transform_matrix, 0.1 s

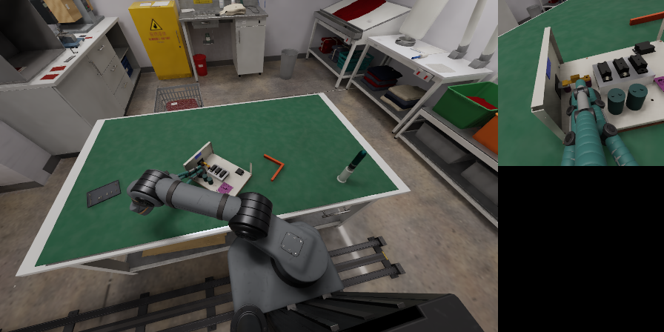R 563 297 64, 66 -67 -33, -50 -73 47, 8. Base. Camera 12 153 770, 58 -13 -80, -22 -98 0
matrix: 0.556 -0.502 0.662 0.563 0.146 -0.725 -0.673 0.297 0.818 0.471 -0.330 0.064; gripper: 0.008
base: 0.000 0.000 0.000

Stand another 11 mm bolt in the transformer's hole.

matrix: 0.556 -0.502 0.662 0.563 0.146 -0.725 -0.673 0.296 0.818 0.471 -0.330 0.063; gripper: 0.006
